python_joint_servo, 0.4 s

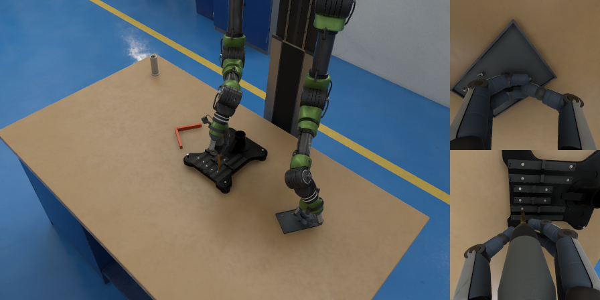R joints -40 9 95 -21 -73 -147, 475 66 182, -5 -3 -100, -99 -13 6, 19, tips 0 -22 144, 12 13 146, -12 14 147. L joints 29 4 71 -42 -68 -92, 399 475 6, 0 0 -100, -23 97 0, 0, tips 0 3 127, 12 -3 129, -12 -2 129. Torso joints 748. Base. Camera 1298 857 1330, -52 -48 -71, -69 72 2
right.servo_j([-0.704, 0.160, 1.650, -0.367, -1.274, -2.562])
right.gripper.move(0.019)
right.move_thumb(0.000, -0.022, 0.144)
right.move_index(0.012, 0.013, 0.146)
right.move_middle(-0.012, 0.014, 0.147)
left.servo_j([0.503, 0.064, 1.240, -0.730, -1.193, -1.600])
left.gripper.move(0.000)
left.move_thumb(0.000, 0.003, 0.127)
left.move_index(0.012, -0.003, 0.129)
left.move_middle(-0.012, -0.002, 0.129)
torso.move(0.748)
base.move(0.000, 0.000, 0.000)

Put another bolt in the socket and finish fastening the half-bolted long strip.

right.servo_j([-0.704, 0.160, 1.653, -0.366, -1.276, -2.563])
right.gripper.move(0.004)
right.move_thumb(0.000, 0.000, 0.134)
right.move_index(0.012, -0.004, 0.138)
right.move_middle(-0.012, -0.007, 0.138)
left.servo_j([0.503, 0.049, 1.296, -0.719, -1.224, -1.629])
left.move_thumb(0.000, -0.003, 0.124)
left.move_index(0.012, 0.002, 0.127)
left.move_middle(-0.012, 0.003, 0.126)
